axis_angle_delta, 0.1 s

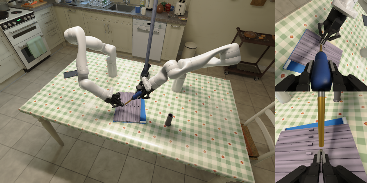R 466 -71 846, -26 68 -69, 96 22 -15, 2. L 460 63 999, 0 -58 -82, -72 -57 40, 33. Camera 1116 223 1705, -68 -18 -71, -29 96 4

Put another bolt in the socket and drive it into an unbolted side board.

right position: -0.1 0.3 0.4; rotation: 0.03 -0.60 -0.80 2.5; gripper: 0.0
left position: 0.0 0.0 0.1; rotation: -1.00 -0.04 0.06 0.1; gripper: 0.0
